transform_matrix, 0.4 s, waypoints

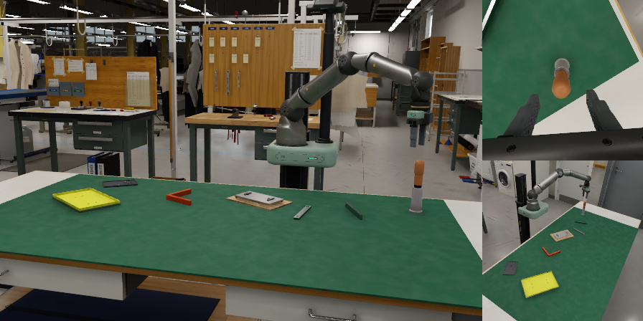R 454 523 260, 1 1 -100, -86 50 0, 60. Base. Camera 2296 301 532, -95 -23 -20, -24 97 1
matrix: -0.504 -0.864 0.010 0.454 -0.864 0.504 0.010 0.523 -0.014 -0.004 -1.000 0.260; gripper: 0.060
base: 0.000 0.000 0.000

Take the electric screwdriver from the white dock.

matrix: -0.500 -0.866 0.000 0.467 -0.866 0.500 0.002 0.537 -0.001 0.001 -1.000 0.258
